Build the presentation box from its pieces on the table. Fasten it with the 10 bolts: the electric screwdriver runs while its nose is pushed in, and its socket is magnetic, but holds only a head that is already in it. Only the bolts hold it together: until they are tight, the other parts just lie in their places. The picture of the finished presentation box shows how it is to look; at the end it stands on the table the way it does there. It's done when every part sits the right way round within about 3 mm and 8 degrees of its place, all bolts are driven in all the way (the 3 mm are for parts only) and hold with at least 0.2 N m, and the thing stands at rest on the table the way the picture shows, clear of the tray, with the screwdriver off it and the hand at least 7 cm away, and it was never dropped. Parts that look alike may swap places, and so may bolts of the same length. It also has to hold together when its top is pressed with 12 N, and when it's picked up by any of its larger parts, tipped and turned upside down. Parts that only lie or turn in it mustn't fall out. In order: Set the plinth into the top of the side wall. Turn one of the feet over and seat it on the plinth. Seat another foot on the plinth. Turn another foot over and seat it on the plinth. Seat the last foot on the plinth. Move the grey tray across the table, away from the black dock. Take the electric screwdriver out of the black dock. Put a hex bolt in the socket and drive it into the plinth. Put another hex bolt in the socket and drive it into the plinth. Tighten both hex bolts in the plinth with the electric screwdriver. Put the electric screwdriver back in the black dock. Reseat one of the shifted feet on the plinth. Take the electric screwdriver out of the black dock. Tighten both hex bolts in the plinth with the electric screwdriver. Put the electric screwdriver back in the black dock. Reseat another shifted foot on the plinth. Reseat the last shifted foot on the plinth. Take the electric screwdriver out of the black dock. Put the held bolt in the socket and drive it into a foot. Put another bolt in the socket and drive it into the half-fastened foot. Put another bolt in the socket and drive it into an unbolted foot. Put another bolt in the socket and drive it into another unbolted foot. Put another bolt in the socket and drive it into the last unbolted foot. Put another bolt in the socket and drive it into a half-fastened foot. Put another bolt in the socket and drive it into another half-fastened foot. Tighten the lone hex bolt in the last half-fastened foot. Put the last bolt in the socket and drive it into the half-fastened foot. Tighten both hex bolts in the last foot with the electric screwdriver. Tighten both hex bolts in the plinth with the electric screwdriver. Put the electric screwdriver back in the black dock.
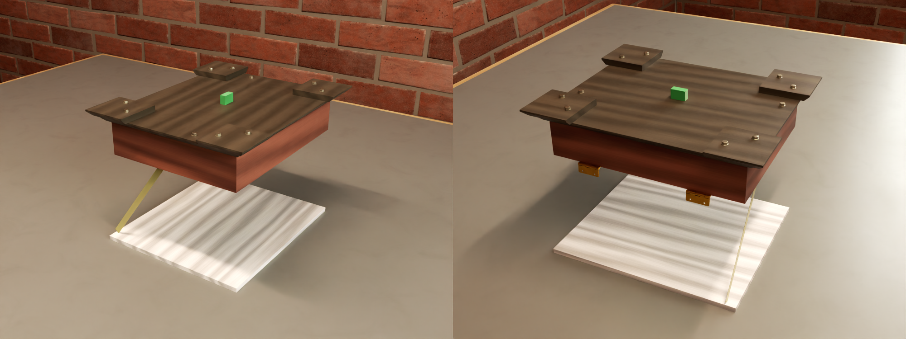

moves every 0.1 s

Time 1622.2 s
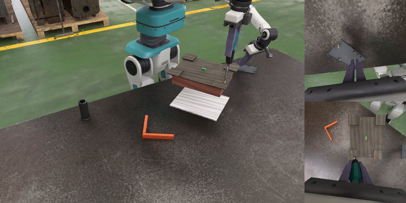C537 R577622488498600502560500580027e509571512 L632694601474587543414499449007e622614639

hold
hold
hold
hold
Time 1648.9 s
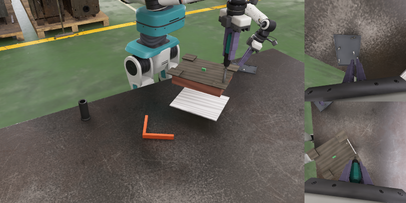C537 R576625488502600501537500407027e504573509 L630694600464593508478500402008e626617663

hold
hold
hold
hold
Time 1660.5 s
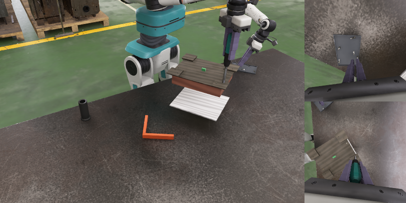C537 R576625488502600501537500407027e504573509 L630694600464593508478500402008e626617663

hold
hold
hold
hold
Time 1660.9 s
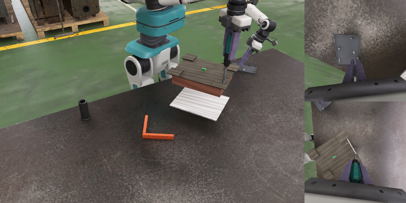C537 R576625488502600501537500407027e504573509 L630694600464593508478500402008e626617663

hold
hold
hold
hold
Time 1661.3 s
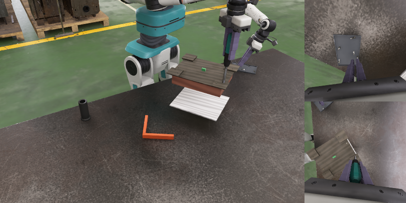C537 R576625488502600501537500407027e504573509 L630694600464593508478500402008e626617663

hold
hold
hold
hold
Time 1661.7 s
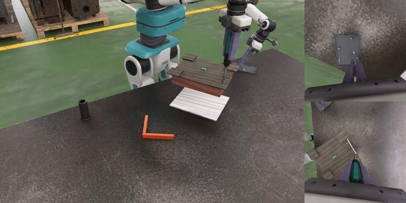C537 R576625488502600501537500407027e504573509 L630694600464593508478500402008e626617663

hold
hold
hold
hold
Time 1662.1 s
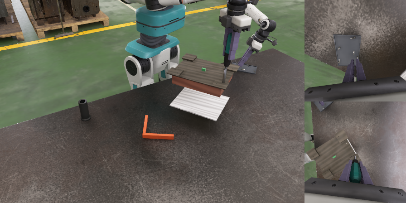C537 R576625488502600501537500407027e504573509 L630694600464593508478500402008e626617663

hold
hold
hold
hold
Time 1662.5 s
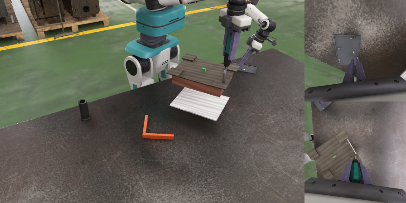C537 R576625488502600501537500407027e504573509 L630694600464593508478500402008e626617663

hold
hold
hold
hold
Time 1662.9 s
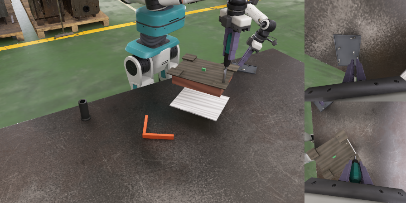C537 R576625488502600501537500407027e504573509 L630694600464593508478500402008e626617663

hold
hold
L500500500500501500500
L501502500500503500500
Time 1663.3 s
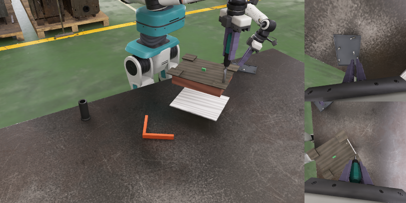C537 R576625488502600501537500407027e504573509 L630694600464593508478500403008e626617662

L504503500500505500500
L507505500500507500500
L508507500500509500500
L506508500500509500500
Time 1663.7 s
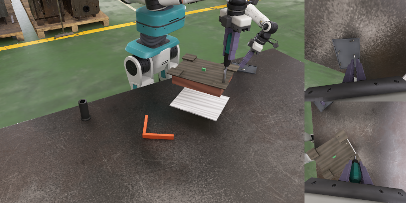C537 R576625488502600501537500407027e504573509 L632697600464593512468500405008e625617658

L505507500500506500500
L503507500500503500500
L502506500
L500505499
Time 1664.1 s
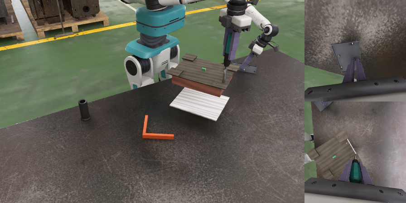C537 R576625488502600501537500407027e504573509 L634700600465592514462499408008e624618655

hold
hold
L500500500
hold
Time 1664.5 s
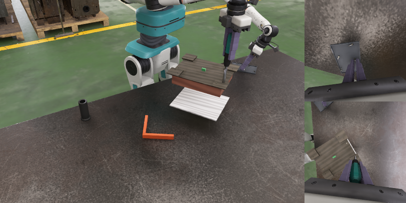C537 R576625488502600501537500407027e504573509 L633700600465593514462499408008e624618655

hold
hold
L500500500500500500503
L500500500500500500503
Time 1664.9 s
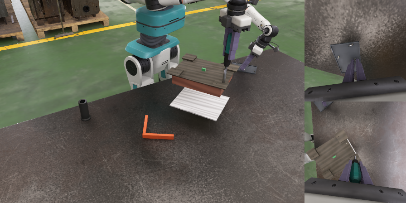C537 R576625488502600501537500407027e504573509 L633700600465593514462500407008e624618655

L500500500500500500503
L500500500500500500496
hold
hold
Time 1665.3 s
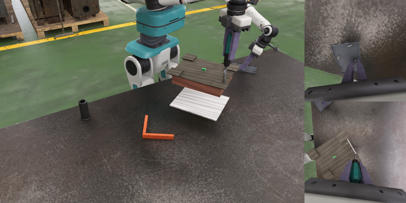C537 R576625488502600501537500407027e504573509 L633700600465593514462500407011e624618655

hold
hold
hold
hold
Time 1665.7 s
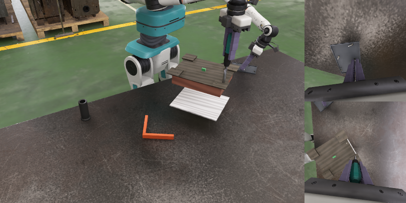C537 R576625488502600501537500407027e504573509 L633700600465593514462500407004e624618655

hold
hold
hold
hold
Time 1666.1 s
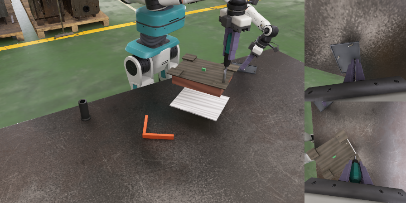C537 R576625488502600501537500407027e504573509 L633700600465593514462500407004e624618655

L500500501500500499500
L500500502499500497500
L501500503497500493500
L502501503496500489500
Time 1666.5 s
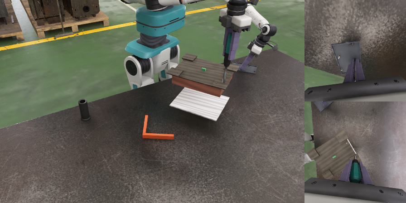C537 R576625488502600501537500407027e504573509 L634700600470595512462500408004e625618659

L502502503495500485500
L501502502493500483500
L501502501493500484495
L501502500495500489500
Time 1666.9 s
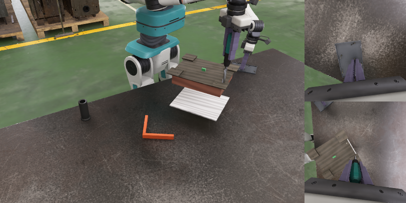C537 R576625488502600501537500407027e504573509 L634701601494600503462501407004e626617671

L501501499497500494500
L500501500499500497500
hold
hold
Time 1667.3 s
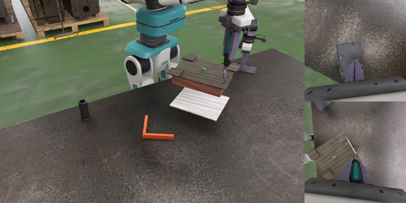C537 R576625488502600501537500407027e504573509 L635702601501600500462501407002e626617673

hold
hold
L500500501
L500498501
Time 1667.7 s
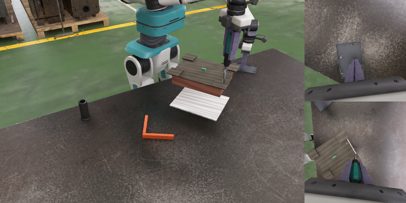C537 R576625488502600501537500407027e504573509 L635702601500600500462501407002e626617673

L500494500
L501488499
L499485498499502501500
L495483495496506503500
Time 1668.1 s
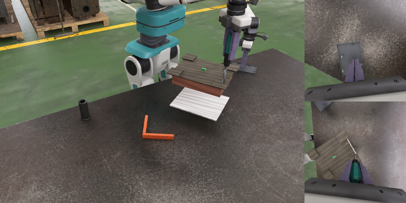C537 R576625488502600501537500407027e504573509 L634697601500600500461500408002e626615674

L490483490493512506500
L485483484489518508500
L482483480486521509500
L479483480485522509500
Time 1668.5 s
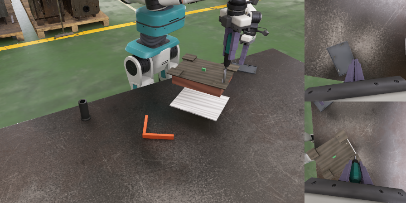C537 R576625488502600501537500407027e504573509 L628690594487598486440481422002e627613678

L478482479483523508500
L478482479482523506500
L479482479481522505500
L479482478480521505500
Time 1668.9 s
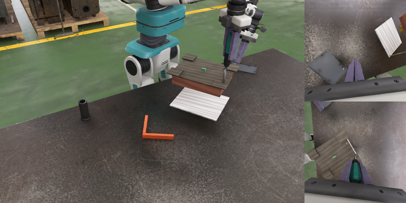C537 R576625488502600501537500407027e504573509 L619682585470590468422457455002e626614680

L479482478479520504500
L480482478478519502500
L480482479477518501500
L479481480476517501500
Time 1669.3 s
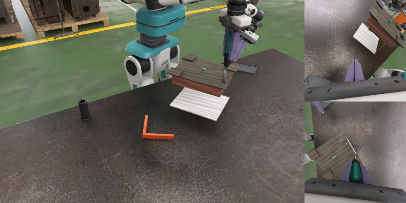C537 R576625488502600501537500407027e504573509 L610673576454575452416446496002e624618681

L478481481475516500500
L479480481475515499500
L480479480474514498500
L481479480473513497500
